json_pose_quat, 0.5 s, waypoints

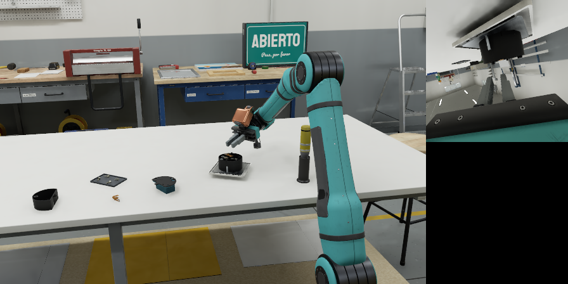R 640 209 105, -60 75 -26, -78 -62 1, 17. Camera -814 509 607, 94 -15 -32, -16 -99 -2
{"arm": {"position": [0.640, 0.209, 0.105], "rotation": [0.261, -0.715, 0.345, 0.548], "gripper": 0.017}}

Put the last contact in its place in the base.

{"arm": {"position": [0.634, 0.219, 0.104], "rotation": [0.255, -0.724, 0.350, 0.537], "gripper": 0.010}}
